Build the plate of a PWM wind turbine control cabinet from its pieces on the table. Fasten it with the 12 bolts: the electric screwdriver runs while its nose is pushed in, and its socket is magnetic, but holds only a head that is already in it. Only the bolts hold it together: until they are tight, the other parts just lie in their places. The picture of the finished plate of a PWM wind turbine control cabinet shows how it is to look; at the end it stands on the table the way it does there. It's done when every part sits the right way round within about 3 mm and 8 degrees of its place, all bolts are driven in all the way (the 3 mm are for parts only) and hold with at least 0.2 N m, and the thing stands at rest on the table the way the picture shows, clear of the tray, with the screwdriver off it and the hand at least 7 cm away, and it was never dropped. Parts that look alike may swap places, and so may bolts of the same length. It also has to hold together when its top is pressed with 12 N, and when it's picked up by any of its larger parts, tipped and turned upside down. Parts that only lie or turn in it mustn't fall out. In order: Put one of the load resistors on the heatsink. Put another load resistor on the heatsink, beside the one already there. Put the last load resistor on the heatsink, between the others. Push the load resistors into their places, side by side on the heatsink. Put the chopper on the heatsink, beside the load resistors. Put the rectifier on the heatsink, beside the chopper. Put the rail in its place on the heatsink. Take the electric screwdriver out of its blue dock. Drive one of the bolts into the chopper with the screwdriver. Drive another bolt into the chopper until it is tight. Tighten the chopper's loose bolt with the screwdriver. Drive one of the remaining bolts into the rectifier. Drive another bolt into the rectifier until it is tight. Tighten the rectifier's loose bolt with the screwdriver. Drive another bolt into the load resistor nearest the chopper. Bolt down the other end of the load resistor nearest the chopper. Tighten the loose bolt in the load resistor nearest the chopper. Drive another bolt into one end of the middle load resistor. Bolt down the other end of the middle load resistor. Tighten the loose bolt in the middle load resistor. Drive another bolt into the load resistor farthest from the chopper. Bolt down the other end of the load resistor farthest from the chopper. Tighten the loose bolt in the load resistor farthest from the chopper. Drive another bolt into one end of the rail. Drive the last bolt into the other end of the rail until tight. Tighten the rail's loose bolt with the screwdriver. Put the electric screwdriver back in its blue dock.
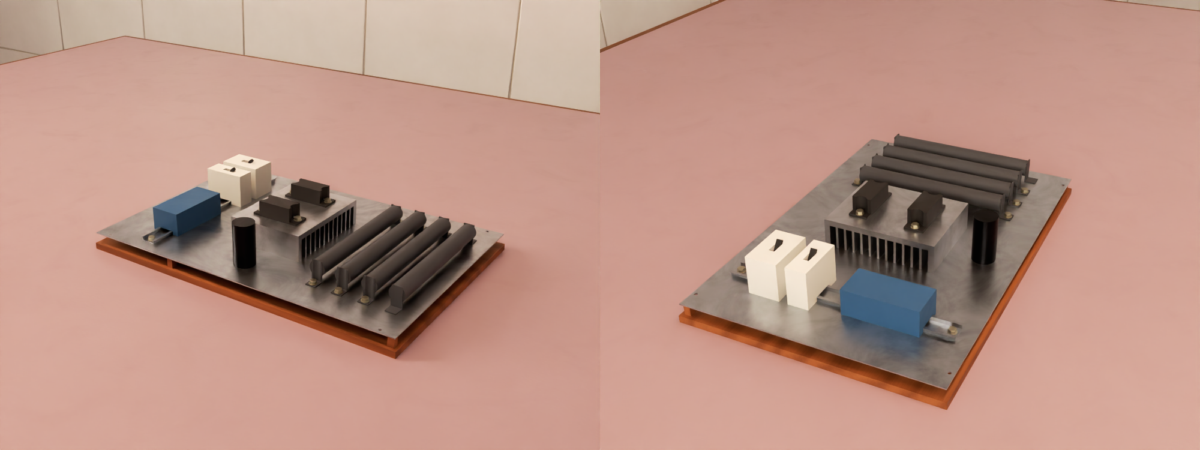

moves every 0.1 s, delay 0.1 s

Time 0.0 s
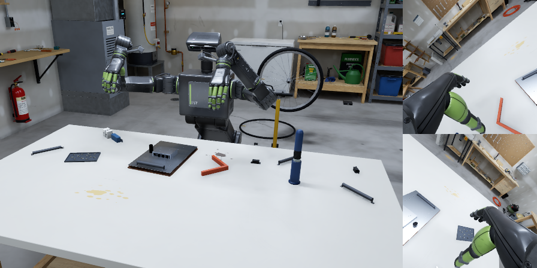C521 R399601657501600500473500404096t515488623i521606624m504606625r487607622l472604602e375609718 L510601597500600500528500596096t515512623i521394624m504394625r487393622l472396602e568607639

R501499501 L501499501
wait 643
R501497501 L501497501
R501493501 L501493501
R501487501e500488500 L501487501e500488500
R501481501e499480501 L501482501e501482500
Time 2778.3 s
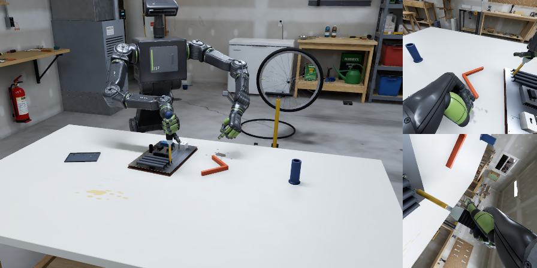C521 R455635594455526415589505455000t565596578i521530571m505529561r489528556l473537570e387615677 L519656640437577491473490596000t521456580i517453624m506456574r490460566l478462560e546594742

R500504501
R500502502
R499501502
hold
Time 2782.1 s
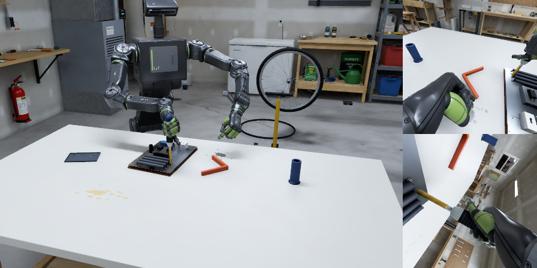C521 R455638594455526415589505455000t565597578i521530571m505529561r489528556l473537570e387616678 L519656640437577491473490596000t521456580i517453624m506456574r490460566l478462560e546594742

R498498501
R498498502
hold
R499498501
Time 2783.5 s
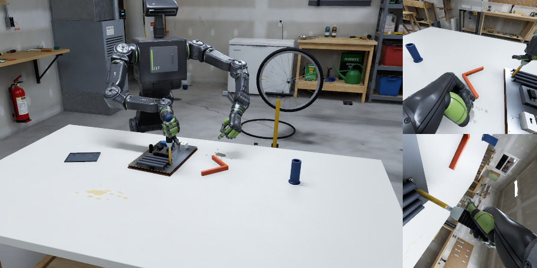C521 R455638594455526414589505455000t565596578i521530571m505529561r489528556l473537570e387616678 L519656640437577491473490596000t521456580i517453624m506456574r490460566l478462560e546594742

hold
R499498500
hold
hold
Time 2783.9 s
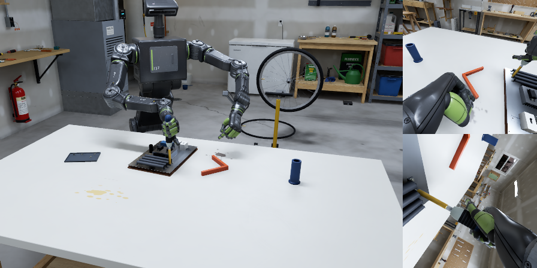C521 R454638594455526415589505455000t565597578i521530571m505529561r489528556l473537570e387616678 L519656640437577491473490596000t521456580i517453624m506456574r490460566l478462560e546594742

hold
hold
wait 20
R500499502
R500500502
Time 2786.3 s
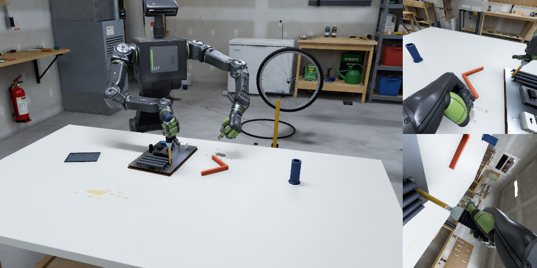C521 R454638594455526415589505455000t565597578i521530571m505529561r489528556l473537570e387616678 L519656640437577491473490596000t521456580i517453624m506456574r490460566l478462560e546594742

R500501502
hold
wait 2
R499497501
hold
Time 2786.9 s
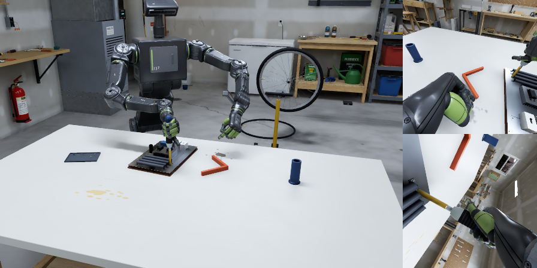C521 R454639594455526415589505455000t565596578i521530571m505529561r489528556l473537570e387617678 L519656640437577491473490596000t521456580i517453624m506456574r490460566l478462560e546594742

hold
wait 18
R499499501
R499500501
hold
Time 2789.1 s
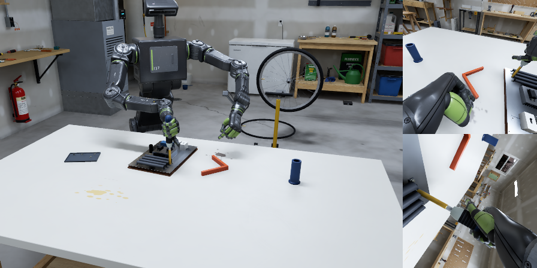C521 R454638594455526415589505455000t565597578i521530571m505529561r489528556l473537570e387617678 L519656640437577491473490596000t521456580i517453624m506456574r490460566l478462560e546594742

R499500500
hold
R500500500
hold
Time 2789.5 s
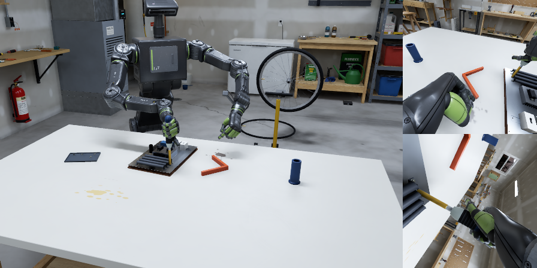C521 R454639594455526415589505455000t565597578i521530571m505529561r489528556l473537570e387617678 L519656640437577491473490596000t521456580i517453624m506456574r490460566l478462560e546594742

R501500502
hold
hold
R499499502500500500500
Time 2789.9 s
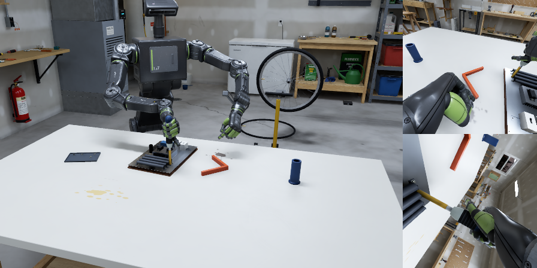C521 R455639594455526415589505455000t565596578i521530571m505529561r489528556l473537570e387617678 L519656640437577491473490596000t521456580i517453624m506456574r490460566l478462560e546594742

R498499501
hold
hold
hold
R499499500
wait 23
R499500500
R499501500
R498502500
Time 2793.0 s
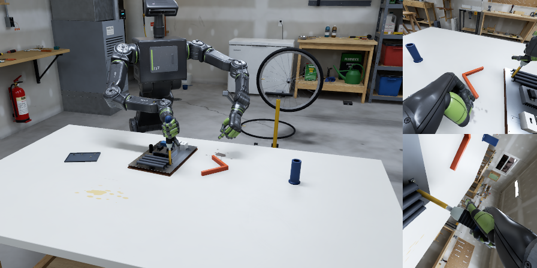C521 R454639594455527415589505455000t565597578i521530571m505529561r489528556l473537570e387617678 L519656640437577491473490596000t521456580i517453624m506456574r490460566l478462560e546594742

R498503500
R498504501
hold
hold
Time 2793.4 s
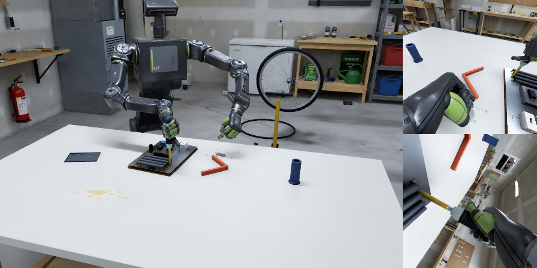C521 R454640594455527415589505455000t565597578i521530571m505529561r489528556l473537570e387617678 L519656640437577491473490596000t521456580i517453624m506456574r490460566l478462560e546594741

R499503500
hold
hold
hold
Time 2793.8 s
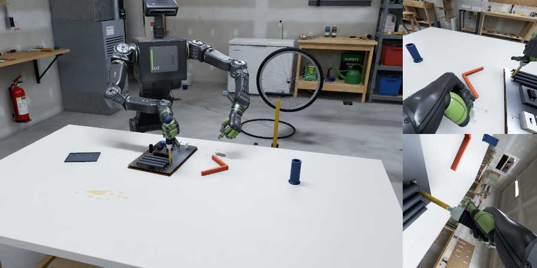C521 R454640594455527415589505455000t565597578i521530571m505529561r489528556l473537570e387617678 L519656640437577491473490596000t521456580i517453624m506456574r490460566l478462560e546594741

hold
hold
R498503501
hold
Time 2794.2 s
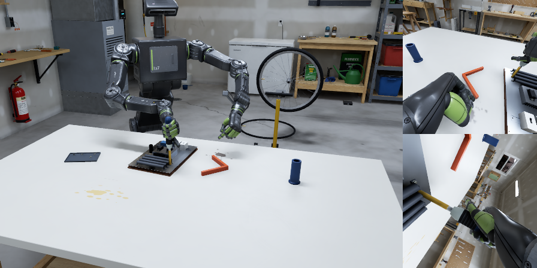C521 R454640594455527415589505455000t565597578i521530571m505529561r489528556l473537570e387617678 L519656640437577491473490596000t521456580i517453624m506456574r490460566l478462560e546594741

hold
R498503500
hold
R498503501
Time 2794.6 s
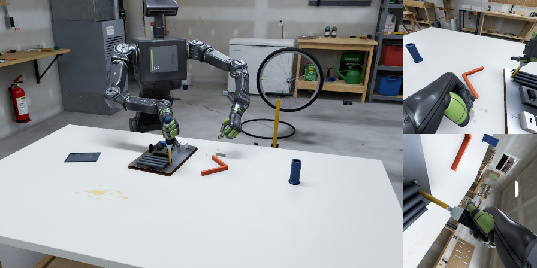C521 R454640594456528415589505455000t565597578i521530571m505529561r489528556l473537570e387617678 L519656640437577491473490596000t521456580i517453624m506456574r490460566l478462560e546594741

hold
R499503501
hold
hold
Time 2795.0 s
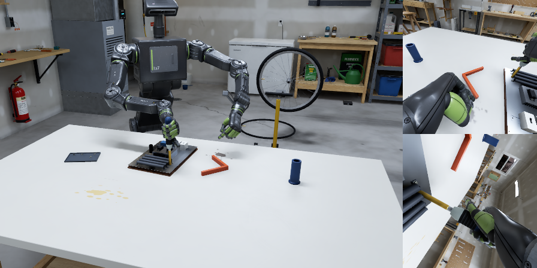C521 R454640594455528415589505455000t565597578i521530571m505529561r489528556l473537570e387617679 L519656640437577491473490596000t521456580i517453624m506456574r490460566l478462560e546594741

hold
hold
hold
R499503500
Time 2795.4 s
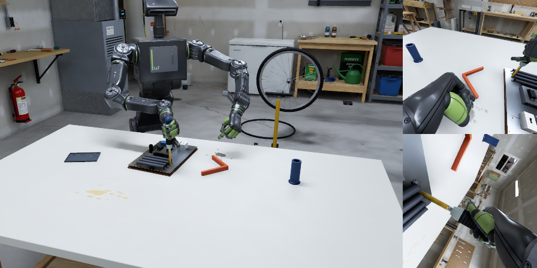C521 R454640594455527415589505455000t565597578i521530571m505529561r489528556l473537570e387617679 L519656640437577491473490596000t521456580i517453624m506456574r490460566l478462560e546594741

hold
hold
hold
hold
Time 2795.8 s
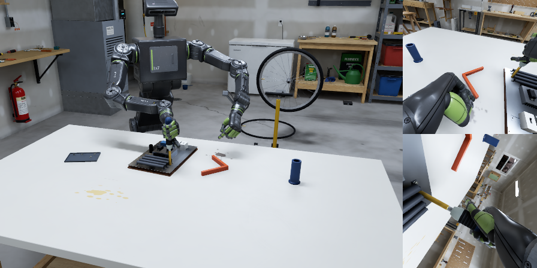C521 R454640593455528415589505455000t565597578i521530571m505529561r489528556l473537570e387617679 L519656640437577491473490596000t521456580i517453624m506456574r490460566l478462560e546594741

hold
hold
hold
hold
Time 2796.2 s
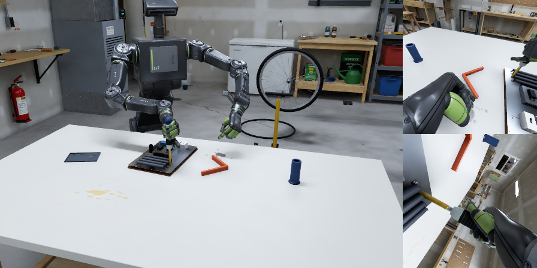C521 R454641593455528415589505455000t565597578i521530571m505529561r489528556l473537570e387617678 L519656640437577491473490596000t521456580i517453624m506456574r490460566l478462560e546594741

hold
hold
hold
hold
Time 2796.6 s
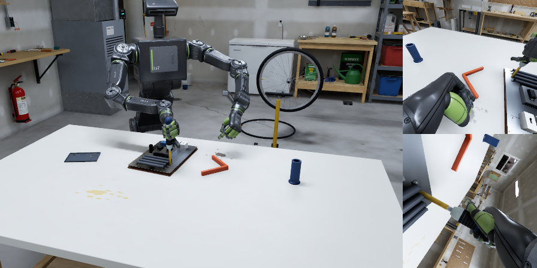C521 R454641593455528415589505455000t565597578i521530571m505529561r489528556l473537570e387617679 L519656640437577491473490596000t521456580i517453624m506456574r490460566l478462560e546594741

Rl500500497
hold
hold
hold
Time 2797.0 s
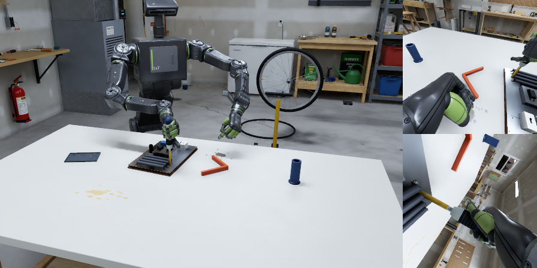C521 R454641593456527415589505455000t565596578i521530571m505529561r489528556l473537570e387617679 L519656640437577491473490596000t521456580i517453624m506456574r490460566l478462560e546594741

hold
hold
hold
hold
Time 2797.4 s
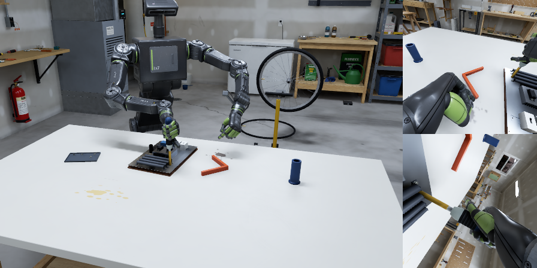C521 R454641593455528415589505455000t565596578i521530571m505529561r489528556l473537570e387617679 L519656640437577491473490596000t521456580i517453624m506456574r490460566l478462560e546594741

hold
hold
hold
hold
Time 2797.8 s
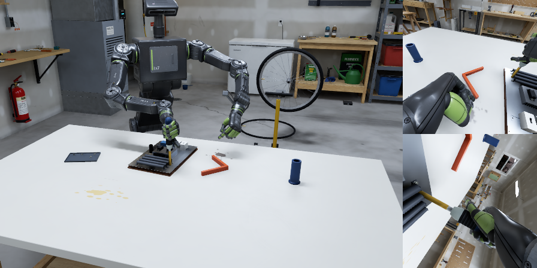C521 R454641593455528415589505455000t565596578i521530571m505529561r489528556l473537570e387617679 L519656640437577491473490596000t521456580i517453624m506456574r490460566l478462560e546594741

hold
hold
hold
hold
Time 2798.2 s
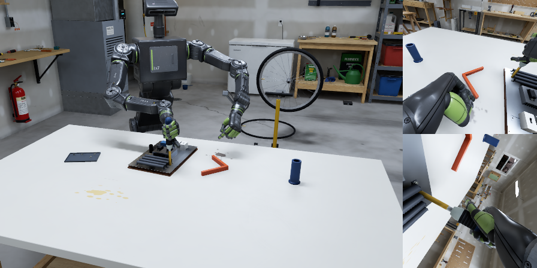C521 R454641593455528415589505455000t565596578i521530571m505529561r489528556l473537570e387617679 L519656640437577491473490596000t521456580i517453624m506456574r490460566l478462560e546594741

hold
hold
hold
R498498501
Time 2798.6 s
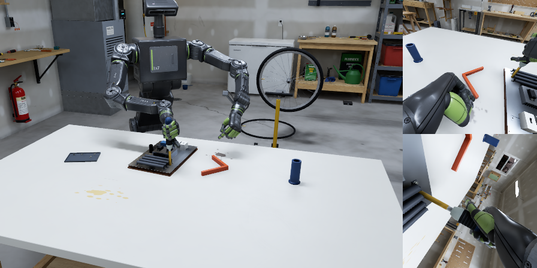C521 R454641593455528415589505455000t565596578i521530571m505529561r489528556l473537570e387617679 L519656640437577491473490596000t521456580i517453624m506456574r490460566l478462560e546594741

R499494502
R499493503
R500493503
R500492502
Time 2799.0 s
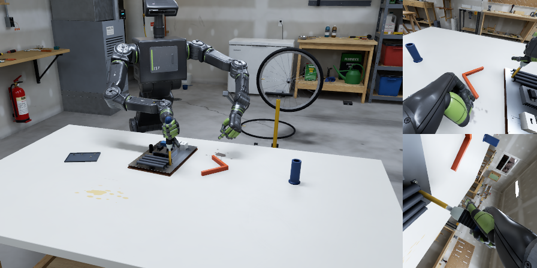C521 R454640594455527415589505455000t565596578i521530571m505529561r489528556l473537570e387617678 L519656640437577491473489596000t521456580i517453624m506456574r490460566l478462560e546594741

R499492501
R499493501
R500492501
R500489501e500493496
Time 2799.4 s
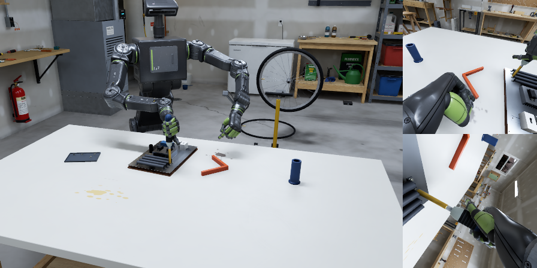C521 R454637594455526415589505455000t565596578i521530571m505529561r489528556l473537570e387617678 L519656640437577491473490596000t521456580i517453624m506456574r490460566l478462560e547594742

R499488501
R499491501
hold
hold
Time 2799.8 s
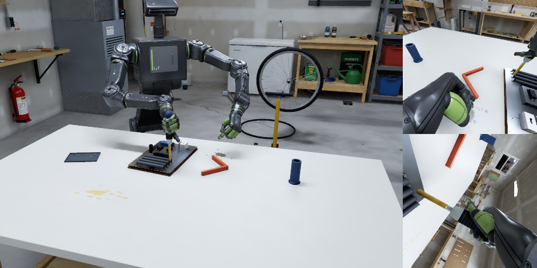C521 R454634594455526415589505455000t565596578i521530571m505529561r489528556l473537570e386614677 L519656640437577491473490596000t521456580i517453624m506456574r490460566l478462560e546594742

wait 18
R499497502
R493492504
R485487507
R474488512
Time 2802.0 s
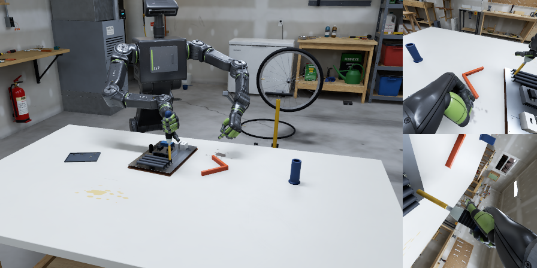C521 R454633595455526415589505455000t565596578i521530571m505529561r489528556l473537570e385614677 L519656640437577491473489596000t521456580i517453624m506456574r490460566l478462560e546594742

R464493517
R458497518
R457499517
R460501516
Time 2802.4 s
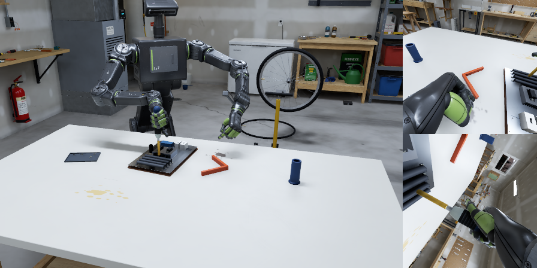C521 R440630600456526414589505455000t565596578i521530571m505529561r489528556l473537570e369614679 L519656640437577491473490596000t521456580i517453624m506456574r490460566l478462560e547594742

R465502514
R473503512e474494508
R479504510
R487506507
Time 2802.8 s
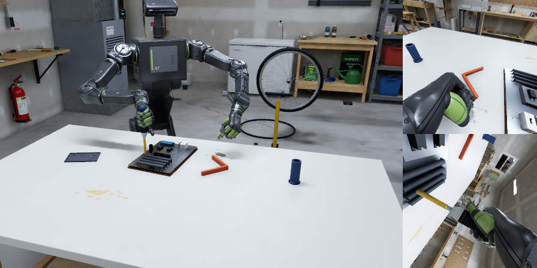C521 R424631606456526414589505455000t565596578i521530571m505529561r489528556l473537570e354612684 L519656640437577491473490596000t521456580i517453624m506456574r490460566l478462560e546594742

R492506503
R497504502
hold
hold
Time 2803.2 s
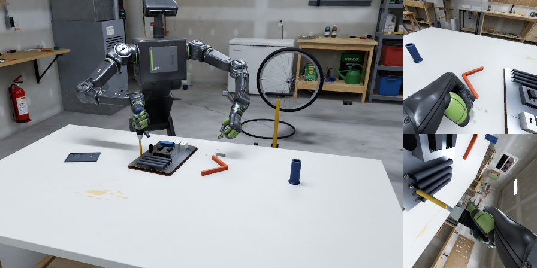C521 R420634608455526415589505455000t565596578i521530571m505529561r489528556l473537570e350612686 L519656640437577491473490596000t521456580i517453624m506456574r490460566l478462560e546594742

hold
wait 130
R500499501
R500502501
R500505502
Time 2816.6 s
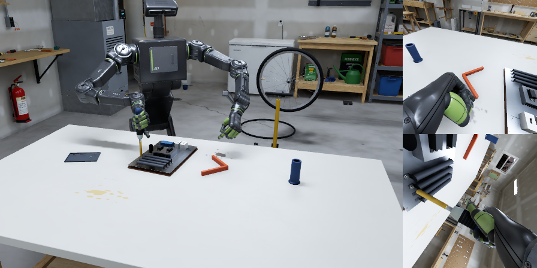C521 R420635608455526415589505455000t565596578i521530571m505529561r489528556l473537570e350612686 L519656640437577491473490596000t521456580i517453624m506456574r490460566l478462560e546594742

R500506502
R500505501
R501504501
R501501501
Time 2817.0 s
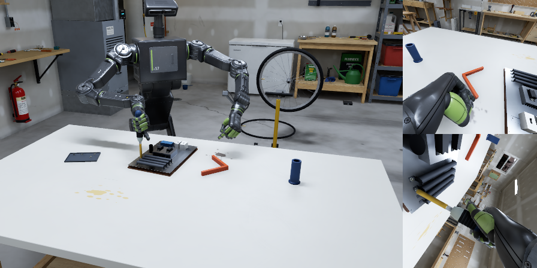C521 R420638608455526415589505455000t565596578i521530571m505529561r489528556l473537570e351614686 L519656640437577491473490596000t521456580i517453624m506456574r490460566l478462560e546594742

R500499501
hold
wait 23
R501499501
hold
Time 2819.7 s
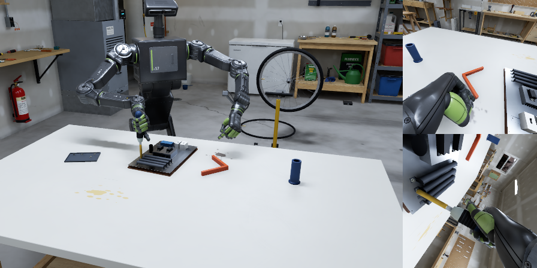C521 R420638607455526415589505455000t565596578i521530571m505529561r489528556l473537570e351614686 L519656640437577491473490596000t521456580i517453624m506456574r490460566l478462560e546594742

R501500501
R500500501
R499500500
R499499500
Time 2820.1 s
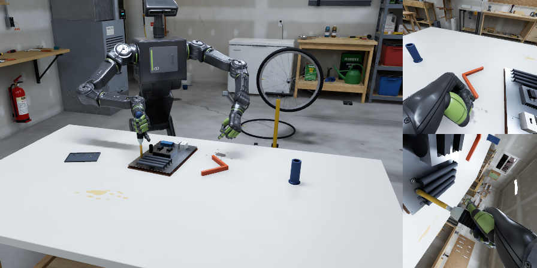C521 R421639607455526415589505455000t565596578i521530571m505529561r489528556l473537570e351614686 L519656640437577491473490596000t521456580i517453624m506456574r490460566l478462560e546594742

R500499500
R501499501
hold
hold
